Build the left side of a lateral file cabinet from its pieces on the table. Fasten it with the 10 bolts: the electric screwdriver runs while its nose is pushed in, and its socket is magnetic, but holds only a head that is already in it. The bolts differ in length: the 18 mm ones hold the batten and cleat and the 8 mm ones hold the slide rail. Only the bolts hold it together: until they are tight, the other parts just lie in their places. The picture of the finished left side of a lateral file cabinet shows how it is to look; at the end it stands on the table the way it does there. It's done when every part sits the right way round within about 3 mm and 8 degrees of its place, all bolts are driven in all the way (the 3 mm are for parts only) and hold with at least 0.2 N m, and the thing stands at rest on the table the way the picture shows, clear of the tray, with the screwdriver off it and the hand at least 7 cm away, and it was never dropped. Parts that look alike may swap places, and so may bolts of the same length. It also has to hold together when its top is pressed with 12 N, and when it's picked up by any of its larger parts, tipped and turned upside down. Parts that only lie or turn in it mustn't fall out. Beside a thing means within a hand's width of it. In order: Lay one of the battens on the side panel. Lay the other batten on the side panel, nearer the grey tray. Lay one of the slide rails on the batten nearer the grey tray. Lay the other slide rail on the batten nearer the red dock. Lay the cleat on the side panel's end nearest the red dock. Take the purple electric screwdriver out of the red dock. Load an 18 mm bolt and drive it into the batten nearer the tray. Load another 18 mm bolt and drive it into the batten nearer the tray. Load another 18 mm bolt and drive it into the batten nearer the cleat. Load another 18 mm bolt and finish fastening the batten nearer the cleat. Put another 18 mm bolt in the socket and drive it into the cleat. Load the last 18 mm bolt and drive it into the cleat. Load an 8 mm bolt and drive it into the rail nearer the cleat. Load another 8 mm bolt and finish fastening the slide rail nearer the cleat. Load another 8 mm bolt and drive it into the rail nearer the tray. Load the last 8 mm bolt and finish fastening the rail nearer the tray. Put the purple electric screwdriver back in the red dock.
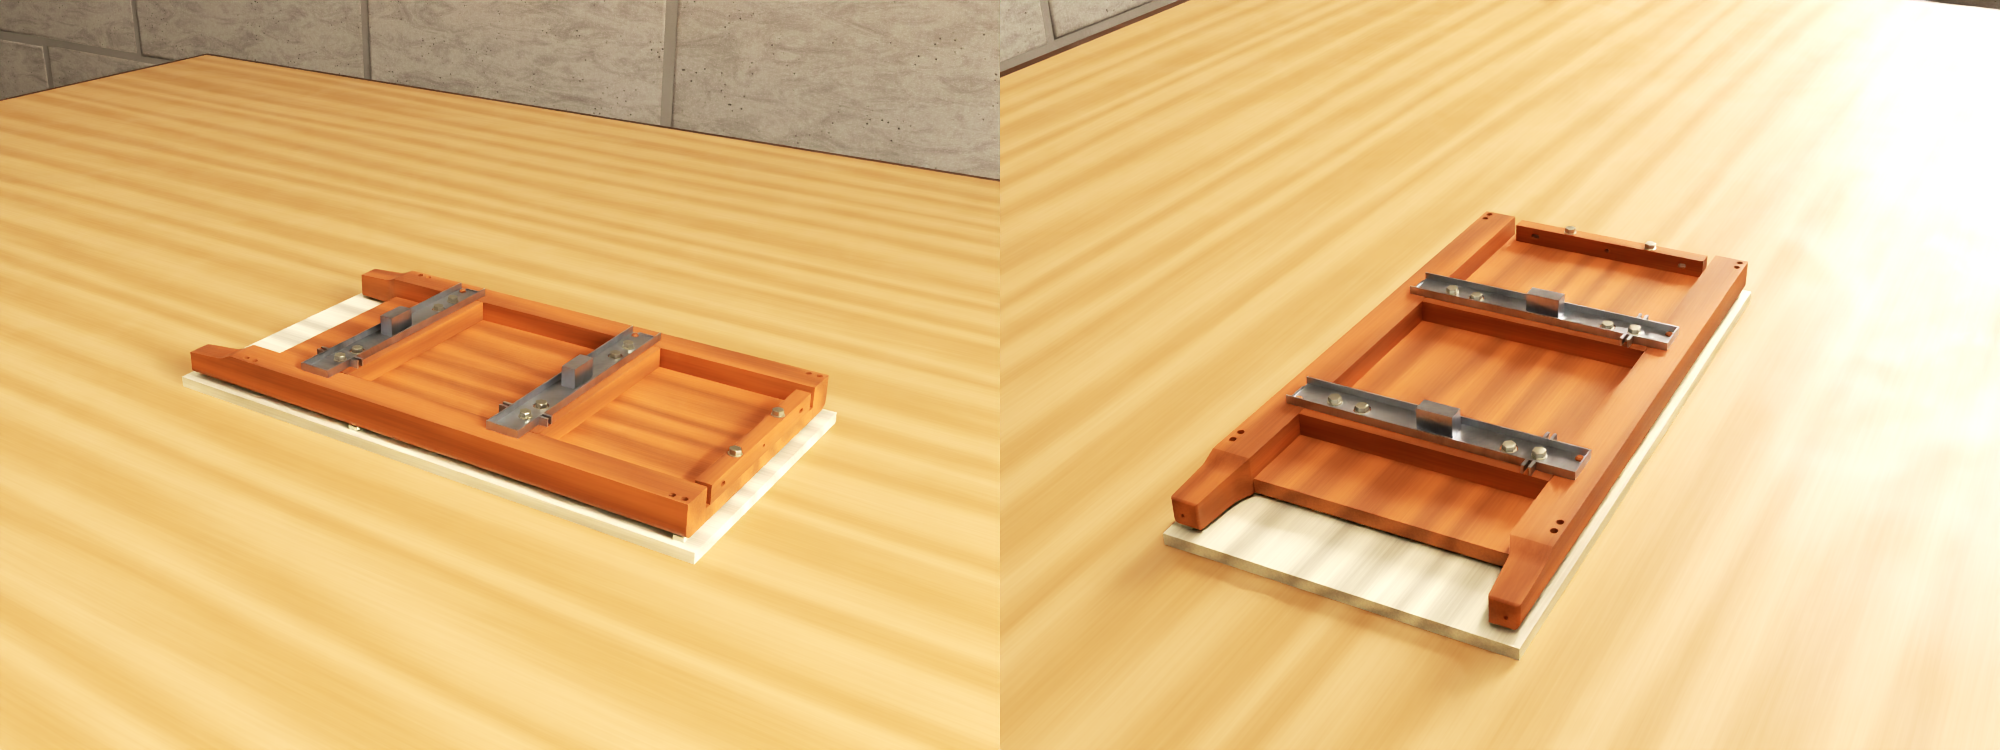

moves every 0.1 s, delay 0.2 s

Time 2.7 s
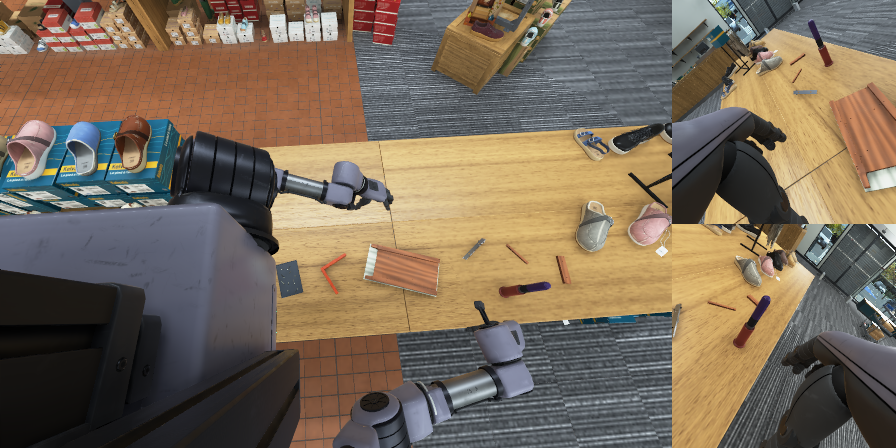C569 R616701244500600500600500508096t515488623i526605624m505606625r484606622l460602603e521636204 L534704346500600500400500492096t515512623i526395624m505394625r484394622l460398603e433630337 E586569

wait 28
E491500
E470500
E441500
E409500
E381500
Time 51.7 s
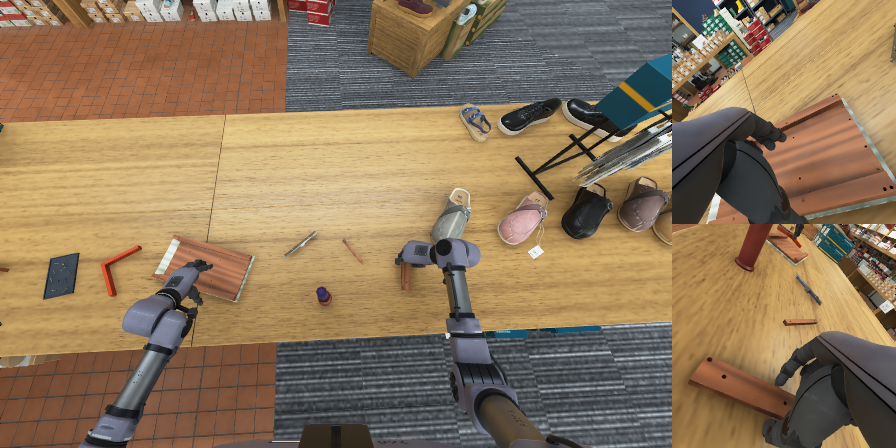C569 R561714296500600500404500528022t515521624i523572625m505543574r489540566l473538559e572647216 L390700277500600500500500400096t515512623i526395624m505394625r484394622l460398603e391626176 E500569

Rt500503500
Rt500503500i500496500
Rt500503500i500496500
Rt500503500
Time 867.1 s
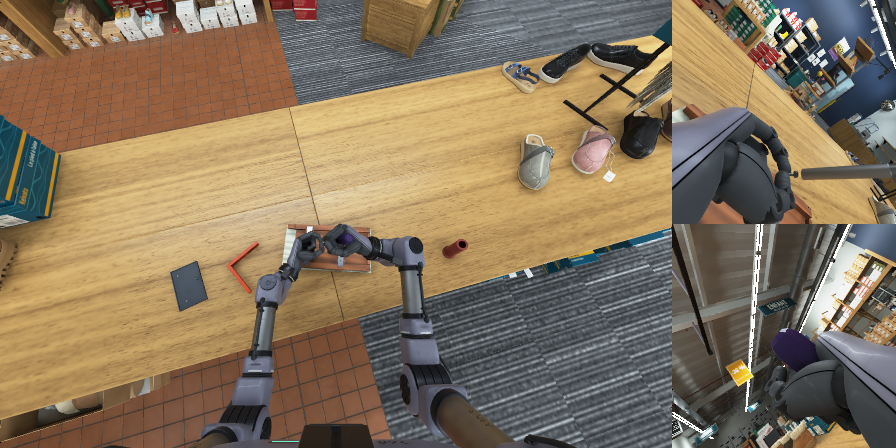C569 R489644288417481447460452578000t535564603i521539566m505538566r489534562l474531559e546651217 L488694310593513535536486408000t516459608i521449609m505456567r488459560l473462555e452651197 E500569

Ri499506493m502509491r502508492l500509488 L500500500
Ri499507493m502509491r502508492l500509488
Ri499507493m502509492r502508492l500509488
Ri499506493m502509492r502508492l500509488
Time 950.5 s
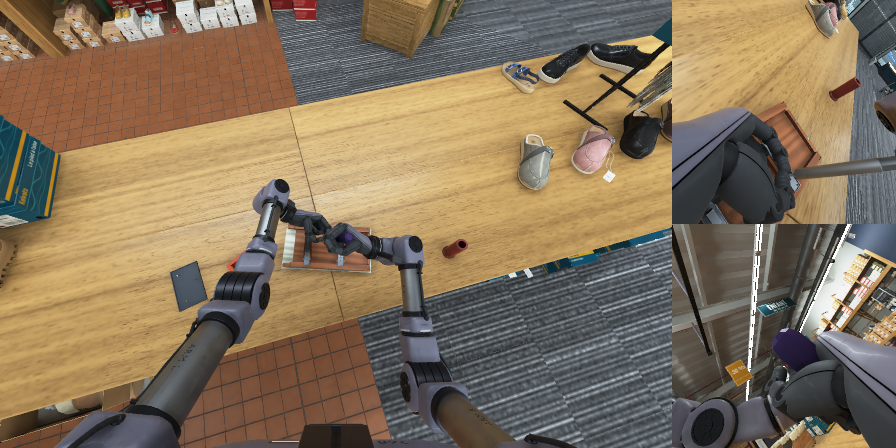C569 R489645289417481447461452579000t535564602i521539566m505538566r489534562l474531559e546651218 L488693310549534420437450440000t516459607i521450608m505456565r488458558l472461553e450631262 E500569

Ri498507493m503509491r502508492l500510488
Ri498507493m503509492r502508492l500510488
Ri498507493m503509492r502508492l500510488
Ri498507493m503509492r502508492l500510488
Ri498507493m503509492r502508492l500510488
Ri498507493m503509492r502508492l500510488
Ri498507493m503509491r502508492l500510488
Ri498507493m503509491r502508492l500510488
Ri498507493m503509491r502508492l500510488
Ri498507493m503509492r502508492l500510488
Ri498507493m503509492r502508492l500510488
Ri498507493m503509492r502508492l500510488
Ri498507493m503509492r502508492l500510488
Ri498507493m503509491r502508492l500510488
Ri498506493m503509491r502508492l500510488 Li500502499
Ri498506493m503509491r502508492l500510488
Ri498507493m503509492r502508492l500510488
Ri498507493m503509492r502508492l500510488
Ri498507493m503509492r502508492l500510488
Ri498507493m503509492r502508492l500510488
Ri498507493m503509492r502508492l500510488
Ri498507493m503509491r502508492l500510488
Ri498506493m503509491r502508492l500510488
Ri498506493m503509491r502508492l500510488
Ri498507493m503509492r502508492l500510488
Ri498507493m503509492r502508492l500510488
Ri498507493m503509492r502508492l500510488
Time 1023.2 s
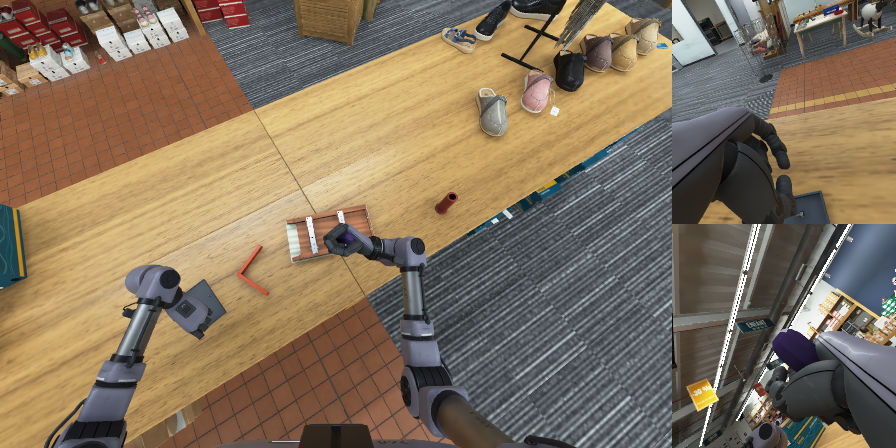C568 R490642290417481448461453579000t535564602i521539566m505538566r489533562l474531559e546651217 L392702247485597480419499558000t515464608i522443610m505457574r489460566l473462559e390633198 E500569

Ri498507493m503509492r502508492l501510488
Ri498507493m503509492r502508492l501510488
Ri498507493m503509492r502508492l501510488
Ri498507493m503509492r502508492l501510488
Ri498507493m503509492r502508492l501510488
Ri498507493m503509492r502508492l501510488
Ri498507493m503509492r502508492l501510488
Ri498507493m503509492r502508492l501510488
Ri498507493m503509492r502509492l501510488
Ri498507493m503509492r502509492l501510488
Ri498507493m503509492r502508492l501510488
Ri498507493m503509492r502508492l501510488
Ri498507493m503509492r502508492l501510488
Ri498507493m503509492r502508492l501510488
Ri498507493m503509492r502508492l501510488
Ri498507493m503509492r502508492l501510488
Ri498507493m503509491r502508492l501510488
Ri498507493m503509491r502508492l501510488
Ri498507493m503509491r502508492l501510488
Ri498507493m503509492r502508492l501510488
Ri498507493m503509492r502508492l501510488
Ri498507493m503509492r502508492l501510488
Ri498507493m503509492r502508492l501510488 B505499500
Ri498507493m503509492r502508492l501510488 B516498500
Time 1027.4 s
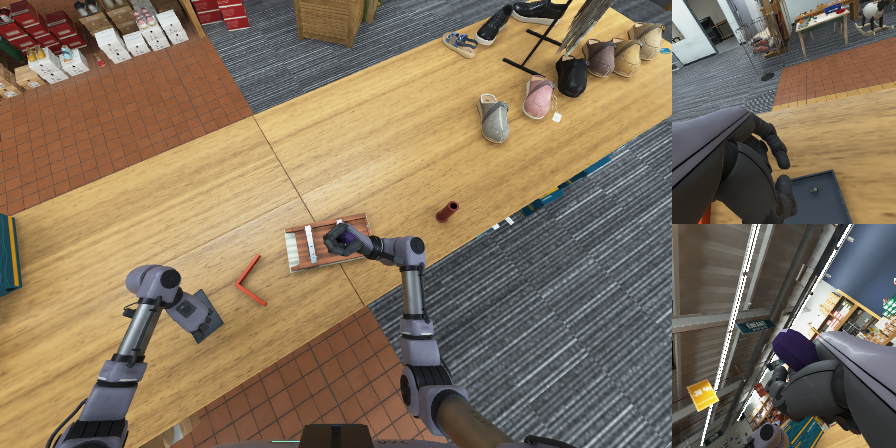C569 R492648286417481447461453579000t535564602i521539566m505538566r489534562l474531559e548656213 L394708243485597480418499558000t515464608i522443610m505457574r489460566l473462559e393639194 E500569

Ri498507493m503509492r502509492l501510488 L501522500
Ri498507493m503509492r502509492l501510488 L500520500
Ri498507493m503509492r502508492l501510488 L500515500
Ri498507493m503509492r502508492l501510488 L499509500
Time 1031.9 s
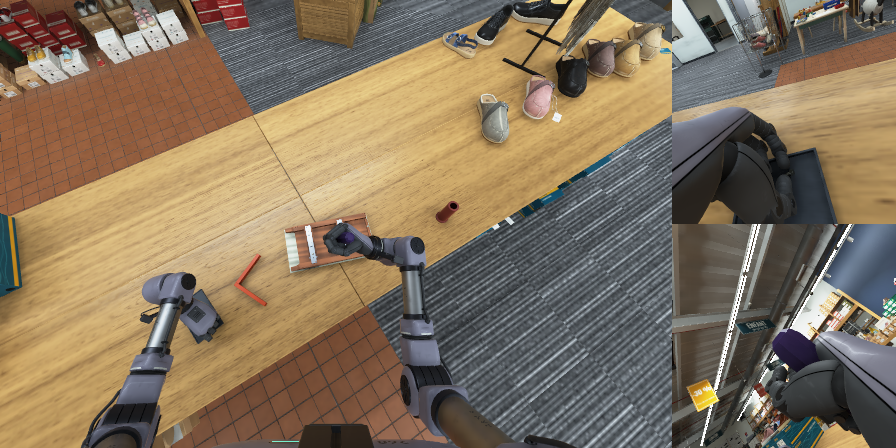C569 R492648286417481447461453579000t535564602i521539566m505538566r489534562l474531559e548656213 L392726240485597480418499558000t515464608i522443609m505457574r489460566l473462559e403646198 E500569

Ri498507493m503509491r502508492l501510489 L501501500501500500500
Ri498507493m503509491r502508492l501510488 Lt500499501i500501501
Ri498507493m503509492r502508492l501510488 Lt500496500i500504500
Ri498507493m503509492r502508492l501510488 Lt500495500i500504500
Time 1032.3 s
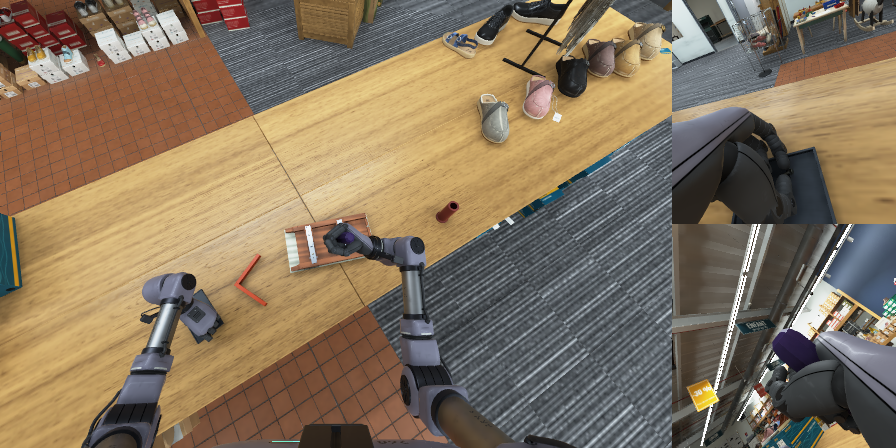C569 R492648286417481447461453579000t535564602i521539566m505538566r489534562l474531559e548656213 L392726240485597481418499558000t515464608i522443609m505457574r489460566l473462559e403646198 E500569

Ri498507493m503509492r502508492l501510488 Li500505500
Ri498507493m503509491r502508492l501509488 Lt500497500i500504500
Ri498507493m503509491r502508492l501509488 Lt500500499i500502499
Ri498507493m503509491r502508492l501509488 Lt501498498i500503497m500500497r500500498l500500498
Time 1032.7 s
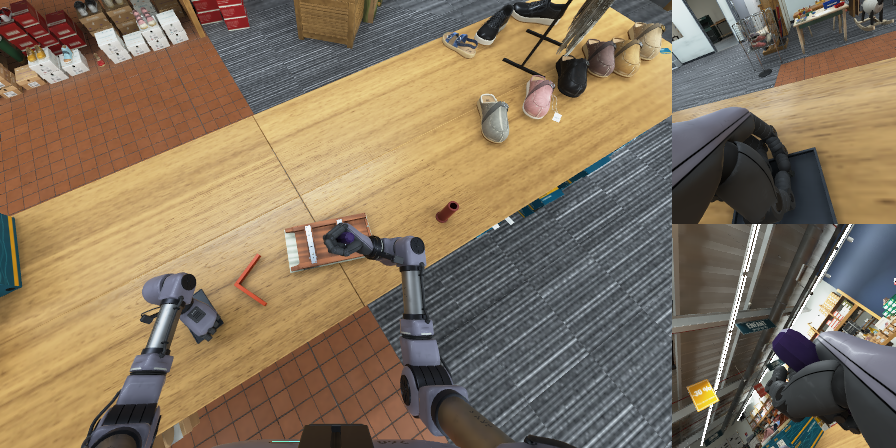C569 R492648286417481447461453579000t535564602i521539566m505538566r489534562l474531559e548656213 L393726240485597481418499558000t515459608i521447610m505457574r489460566l473462559e403646197 E500569

Ri498507493m503509491r502508492l501509488 L500501500i500502498r500500497
Ri498507493m503509491r502508492l501509488 L500500500t501497499i500503499m500500497l500500497
Ri498507493m503509491r502508492l501509488 L500499500m500500497r500500497
Ri498507493m503509491r502508492l501509488 L500497500m500500497r500500497l500500498
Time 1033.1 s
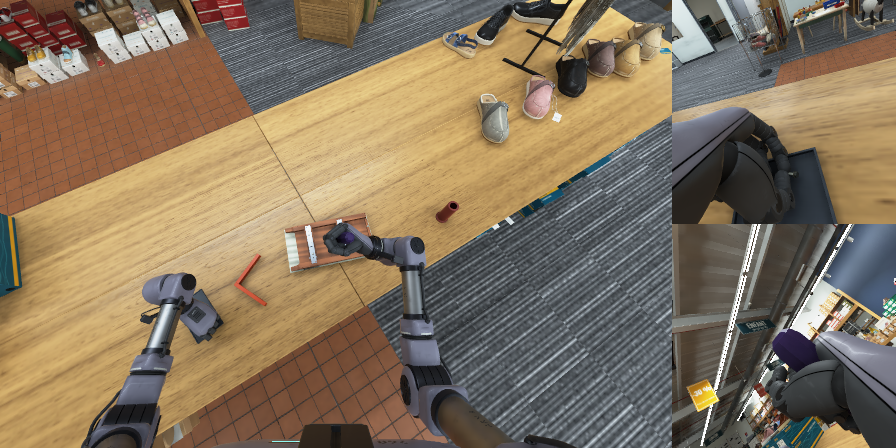C568 R494641289417481447461453579000t535564602i521539566m505538566r489534562l474531559e550649217 L395719243485597481418499558000t516458607i521449608m505456572r489460564l473462557e405639201 E500569

Ri498507493m503509491r502508492l501509488 L500493500m500500497l500500498
Ri498507493m503509492r502508492l501509488 L500490500t500497499i500502499m500500497r500499497l500500498
Ri498507493m503509492r502508492l501509488 L500493500m500500497l500499498
Ri498507493m503509492r502508492l501509488 L500498500m500499498
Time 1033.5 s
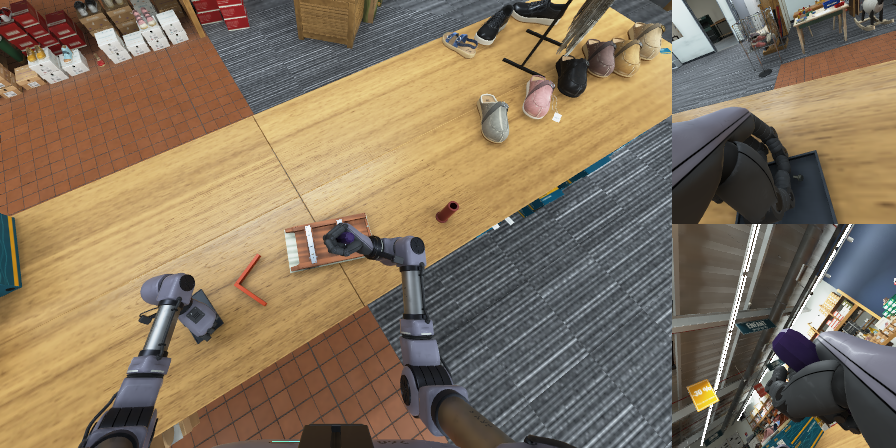C568 R494641289417481447461453579000t535564602i521539566m505538566r489534562l474531559e550649217 L395717243485597481418499558000t516458608i521449609m505456568r489459560l473462555e404639200 E500569

Ri498507493m503509491r502508492l501509488 Lr500499499l500499499
Ri498507493m503509491r502508492l501509487
Ri498507493m503509491r502508492l501509487
Ri498507493m503509491r502508492l501509487
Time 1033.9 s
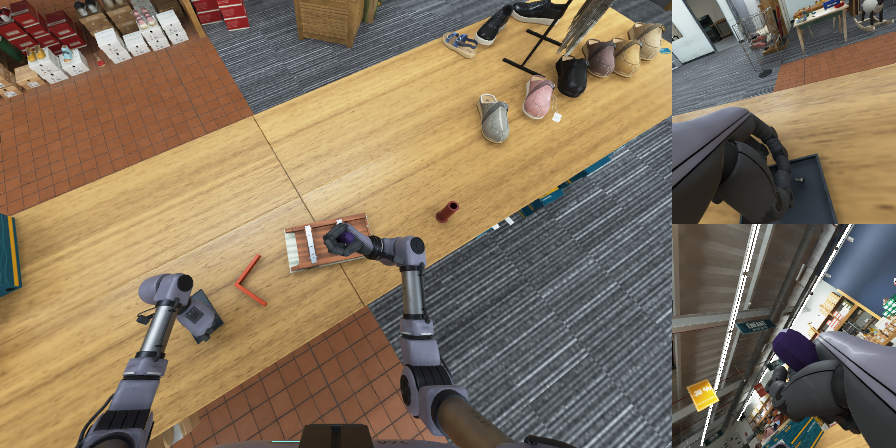C569 R492648286417481447461453579000t535564602i521539566m505538566r489534562l474531559e548656213 L393723239485597481418499558000t515458608i521449609m505456566r488458558l473461553e401645195 E500569

Ri498507493m503509492r502508492l501510488
Ri498507493m503509492r502508492l501510488 L501496502500501500500t501498499r500501501
Ri498507493m503509492r502508492l501510488 L503490505500502500500t500502500i500498500m500501503r500501503l500501503
Ri498507493m503509491r502508492l501510488 L504487507500502500500t500506501i500494501m500501507r500501505l500501505
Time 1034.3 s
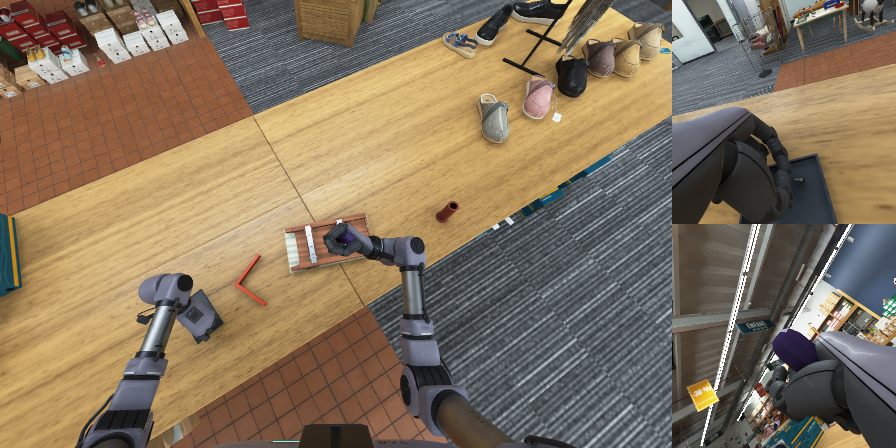C569 R492648286417481447461453579000t535564602i521539566m505538566r489534562l474531559e548656213 L393723240485597481418499558000t515458608i521449609m505455566r488458558l473461553e401645196 E500569

Ri498507493m503509491r502508492l501510488 L504488507500502500500t500507501i501493501m500501508r500501506l500502506
Ri498507493m503509491r502508492l501510488 L503491506500502500500r500501505l500501504
Ri498507493m503509492r502508492l501510488 L501494503
Ri498507493m503509492r502508491l501510488
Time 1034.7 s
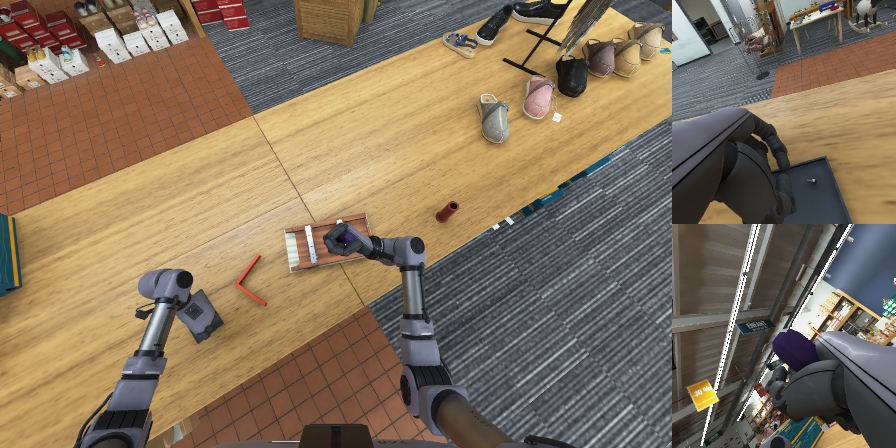C569 R492648286417481447461453579000t535564602i521539566m505538566r489534562l474531559e548656213 L394717242484597482420499560000t515463608i522444609m505457573r489459564l473463558e400645196 E500569

Ri498507493m503509492r502508491l501510488
Ri498507493m503509492r502508492l501510488
Ri498507493m503509492r502508492l501510488 L501500501
Ri498507493m503509492r502508492l501510488
Ri498507493m503509491r502508492l501510488
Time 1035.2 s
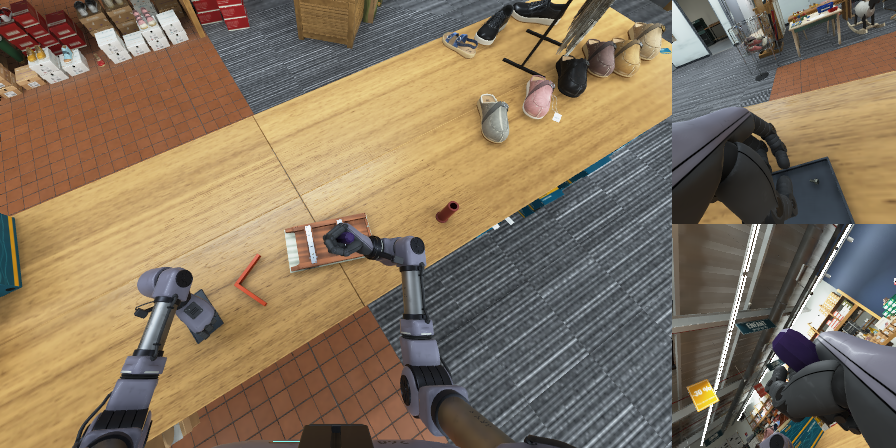C569 R492648286417481447461453579000t535564602i521539566m505538566r489534562l474531559e548656213 L394716243484597482421499561000t515465609i522442610m505457574r489460566l473463560e400644196 E500569

Ri498507493m503509491r502508492l501510488
Ri498507493m503509491r502508492l501510488
Ri498507493m503509492r502508492l501510488
Ri498507493m503509492r502508492l501510488
Ri498506493m503509492r502508492l501510488
Ri498506492m503509492r502508492l501510488
Ri498507492m503509492r502508492l501510488
Ri498507493m503509492r502508492l501510488
Ri498507493m503509492r502508492l501510488
Ri498507493m503509492r502508492l501510488
Ri498507493m503509492r502508492l501510488
Ri498507493m503509492r502508492l501510488
Ri498507493m503509491r502508492l501510488
Ri498507493m503509491r502508492l501510488
Ri498507493m503509491r502509492l501510488
Ri498507493m503509492r502509492l501510488
Ri498507493m503509492r502508492l501510488
Ri498507493m503509492r502508492l501510488
Ri498507493m503509492r502508492l501510488
Ri498507493m503509492r502508492l501510488
Ri498507493m503509492r502508492l501510488
Ri498507493m503509492r502508492l501510488
Ri498507493m503509491r502508492l501510488
Ri498507493m503509491r502508492l501510488
Ri498507493m503509491r502508492l501510488
Ri498507493m503509492r502508492l501510488
Ri498507493m503509492r502508492l501510488 L499499500t500499500i500501500
R500496496i498507493m503509492r502508492l501510488 L496492500
R500493491i498507493m503509492r502508492l501510488 L491482499
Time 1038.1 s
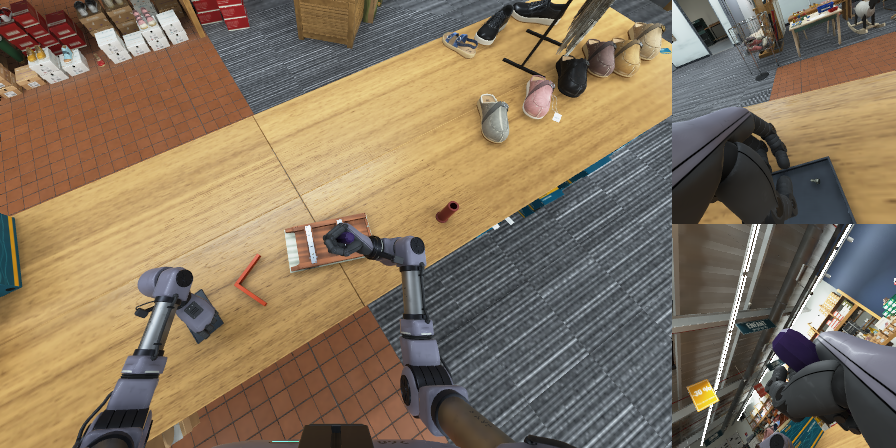C569 R492648286417481447461453579000t535564602i521539566m505538566r489534562l474531559e548656213 L394716243484597482421499561000t515465609i522442610m505457574r489460566l473463560e400645196 E500569

R500492490i498507493m503509492r502508492l501510488 L492470498
R499493492i498507493m503509492r502508492l501510488 L499463499
R500495495i498507493m503509491r502508492l501510488 L505471500
R500498497i498507493m503509491r502508492l501510488 L508487500
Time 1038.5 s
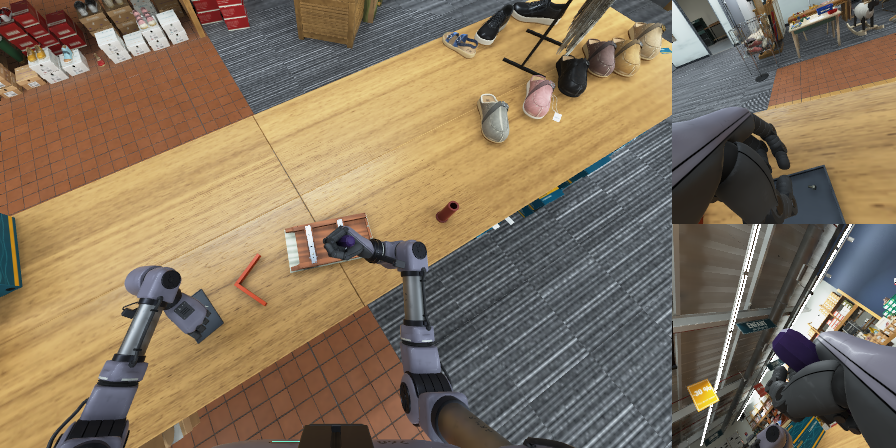C568 R494638286417481448461453579000t535564602i521539566m505538566r489534562l474531559e550650213 L394700246484597482421498561000t516464609i522443610m505457574r489460566l473463560e395633197 E500569

Ri498507493m503509491r502508492l501510488 L507498501
Ri498507493m503509492r502508492l501510488 L503502501
Ri498507493m503509492r502508492l501510488
Ri498507493m503509492r502508492l501510488
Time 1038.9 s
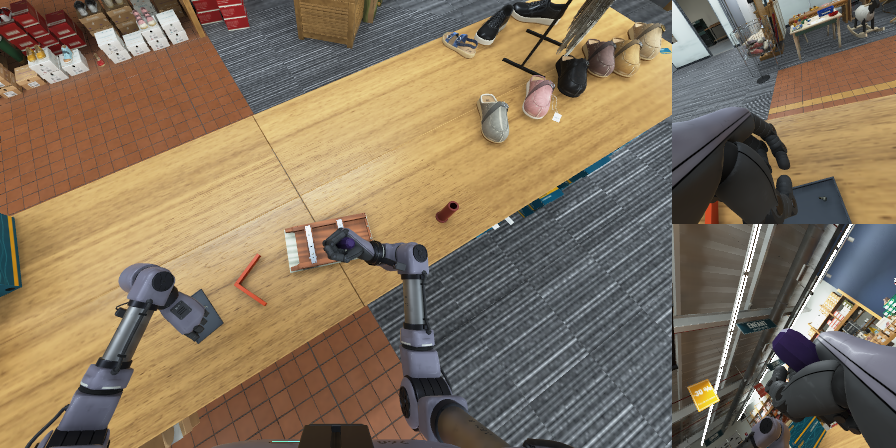C568 R494638284417481447461453579000t535564602i521539566m505538566r489534562l474531559e549650211 L397694246484597482421499561000t516464609i522443610m505457574r489460566l473463560e390628195 E500569

R500499500i498507493m503509492r502508492l501510488
Ri498507493m503509492r502508492l501510488
Ri498507493m503509492r502508492l501510488
Ri498507493m503509491r502508492l501510488
Ri498507493m503509491r502508492l501510488
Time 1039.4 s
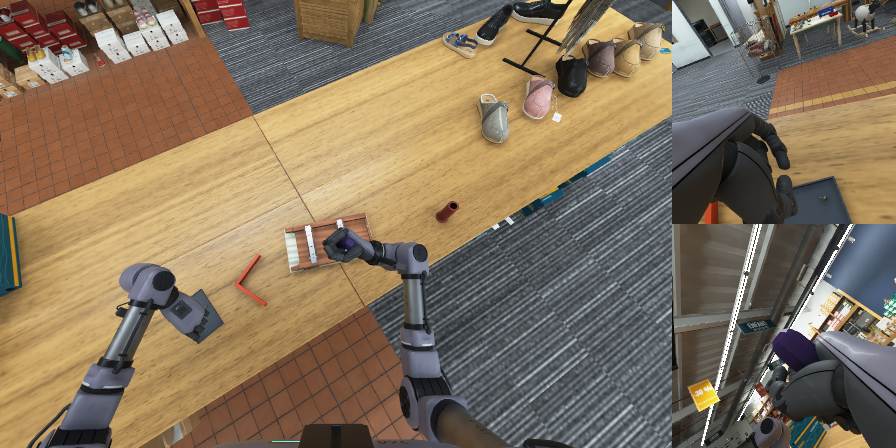C569 R492645281417481447461453579000t535564602i521539566m505538566r489534562l474531559e547657208 L394702243484597482421499561000t516464609i522443610m505457574r489460566l473463560e389636192 E500569

Ri498507493m503509491r502508492l501510488
Ri498507493m503509492r502508492l501510488
Ri498507493m503509492r502508492l501510488
Ri498507493m503509492r502508492l501510488
Ri498507493m503509492r502508492l501510488
Ri498507493m503509492r502508492l501510488
Ri498507493m503509492r502508492l501510488
Ri498507493m503509491r502508492l501510488
Ri498507493m503509491r502508492l501510488 B500497500
Ri498507493m503509491r502508492l501510488 B500487500
Ri498507493m503509492r502508492l501510488 B500471500
Ri498507493m503509492r502508492l501510488 B500458500
Ri498507493m503509492r502508492l501510488 B500450500
Ri498507493m503509492r502508492l501510488 B501450500
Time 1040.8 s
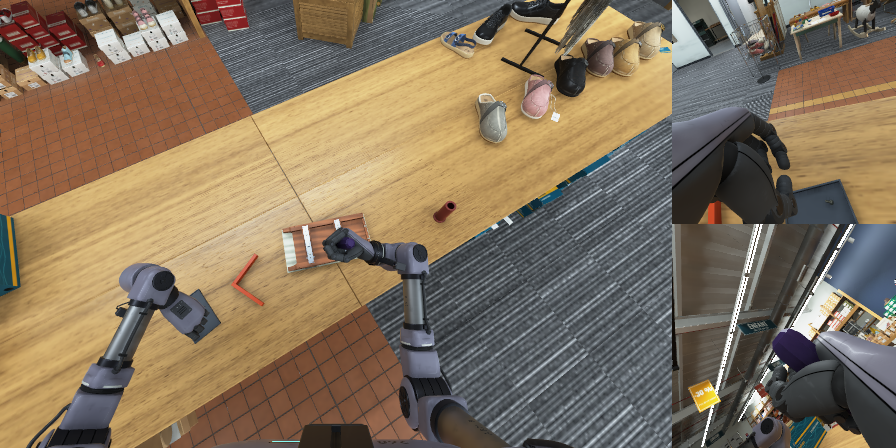C569 R495640283418481447460452578000t535564602i521539566m505538566r489534562l474531559e552652210 L398697243484597481420499560000t516464609i522443610m505457574r489460566l473463560e393631193 E500569

Ri498507493m503509492r502508492l501510488 B501456501
Ri498507493m503509491r502508492l501510488 L500500501 B500471501
Ri498507493m503509491r502508492l501510488 B500489500
Ri498507493m503509491r502508492l501510488
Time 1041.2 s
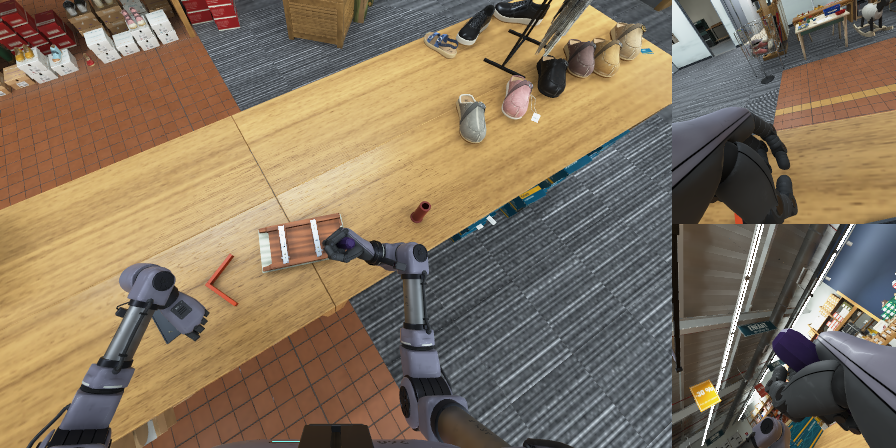C569 R494643281417481447460453579000t535564602i521539566m505538566r489534562l474531559e549656207 L397701242485597482420499561000t516464609i522443610m505457574r489460566l473463560e390634191 E500569

Ri498507493m503509492r502508492l501510488
Ri498507493m503509492r502508492l501510488
Ri498507493m503509492r502508492l501510488
Ri498507493m503509492r502508492l501510488
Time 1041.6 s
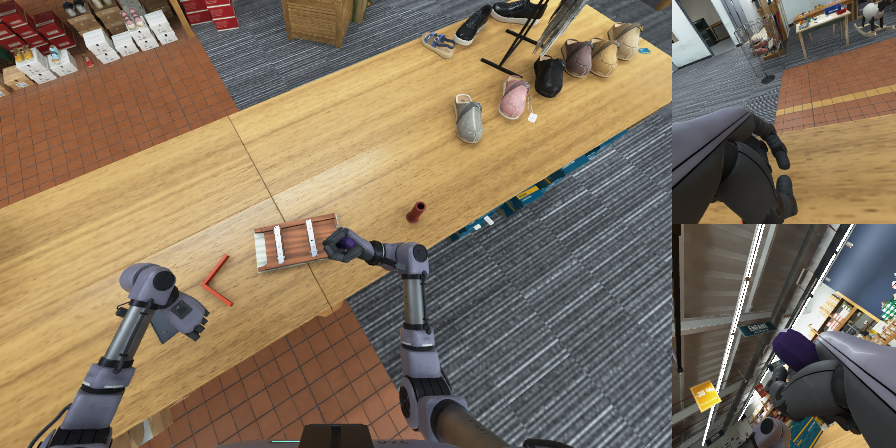C569 R489640286417481448461452579000t535564602i521539566m505538566r489534562l474531559e545653213 L391698248484597482421498561000t516464609i522443610m505457574r489460566l473463560e386632197 E500569

Ri498507493m503509492r502508492l501510488
Ri498507493m503509492r502508492l501510488
Ri498507493m503509491r502508492l501510488
Ri498507493m503509491r502508492l501510488
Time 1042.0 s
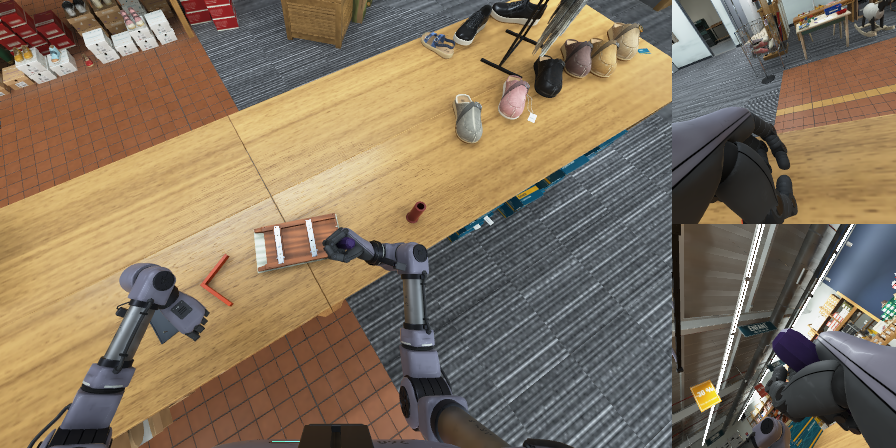C569 R489641286417481447461452579000t535564602i521539566m505538566r489534562l474531559e545653213 L392698247484597482421499561000t516464609i522443610m505457574r489460566l473463560e386632197 E500569

Ri498507493m503509491r502508492l501510488
Ri498507493m503509492r502508492l501510488
Ri498507493m503509492r502508492l501510488
Ri498507493m503509492r502508492l501510488
Ri498507493m503509492r502508492l501510488
Ri498507493m503509492r502508492l501510488
Ri498507493m503509491r502508492l501510488
Ri498507493m503509491r502508492l501510488
Ri498507493m503509491r502508492l501510488 L496502500501502500500
Ri498507493m503509492r502508492l501510488 L490505499502505501500
Ri498507493m503509492r502508492l501510488 L479512497503509502500
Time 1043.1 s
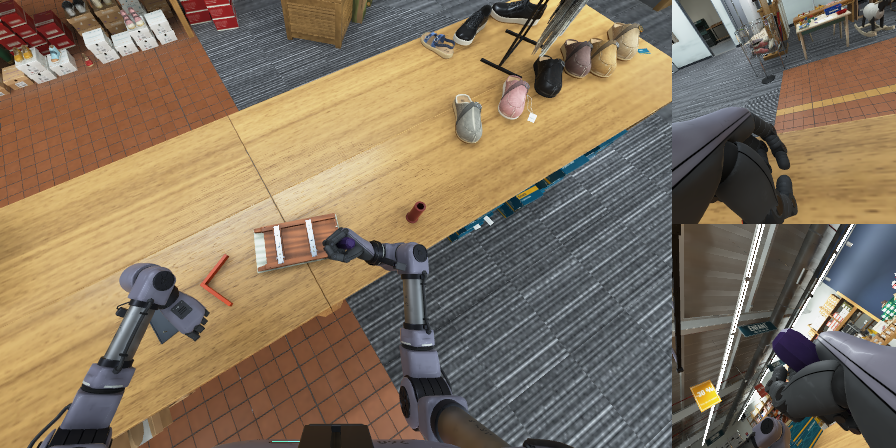C569 R489641286417481447461453579000t535564602i521539566m505538566r489534562l474531559e545653213 L392698247484597482421499561000t516464609i522443610m505457574r489460566l473463560e386632197 E500569

Ri498507493m503509492r502508492l501510488 L469519497503512502500
Ri498507493m503509492r502508492l501510488 L463524497502515502500
Ri498507493m503509492r502508492l501510488 L461526497501516501500
Ri498507493m503509492r502508492l501510488 L462525496499516501500
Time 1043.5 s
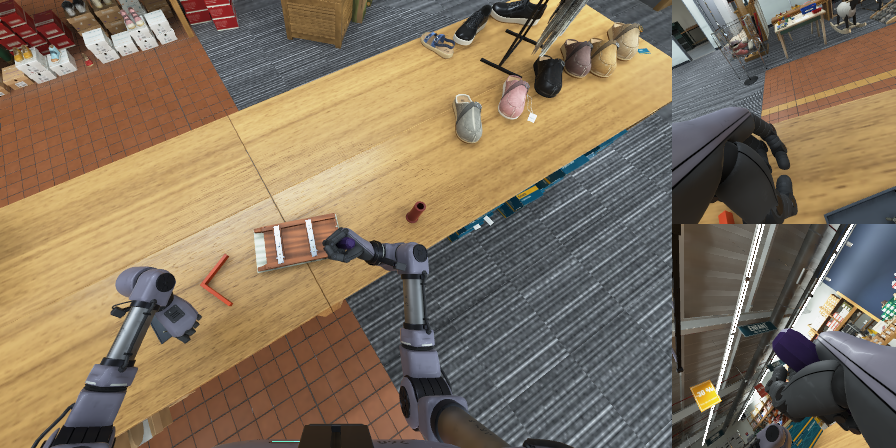C569 R490645282417481448461453579000t535564602i521539566m505538566r489534562l474531559e545657208 L381708243480597488431495572000t516464609i522443610m505457574r489460566l473463560e387637194 E500569

Ri498507493m503509491r502508492l501510488 L464523496498516501500
Ri498507493m503509491r502508492l501510488 L473517498497514500500
Ri498507493m503509491r502508492l501510488 L484510499497511500500
Ri498507493m503509492r502508492l501510488 L492504500498507500500
